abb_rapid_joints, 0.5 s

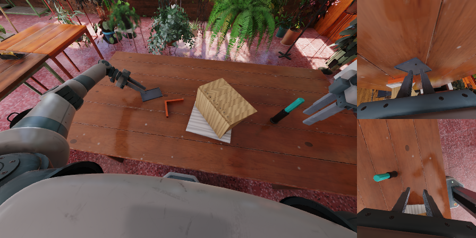R joints 106 80 -98 121 -83 96 -27, 453 -458 258, 0 0 -100, -93 36 0, 44. L joints 58 43 -60 45 120 -81 82, 704 352 41, 5 -77 -64, 100 7 0, 24. Torso joints 700. Base. Camera 123 10 651, 52 8 -85, 15 -99 0
T_ROB_R: MoveAbsJ [106.4,79.6,-97.8,120.9,-83.4,95.5,-27.4], vmax, fine, tool0;
T_ROB_R: g_MoveTo 43.7;
T_ROB_L: MoveAbsJ [57.5,42.7,-60.2,44.8,120.2,-80.9,81.9], vmax, fine, tool0;
T_ROB_L: g_MoveTo 24.0;
Set_torso [700.4];
Set_base [0.0,0.0,0.0];

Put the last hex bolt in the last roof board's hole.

T_ROB_L: MoveAbsJ [57.7,42.0,-60.2,42.8,119.9,-81.1,80.7], vmax, fine, tool0;
Set_base [-0.1,0.1,0.0];
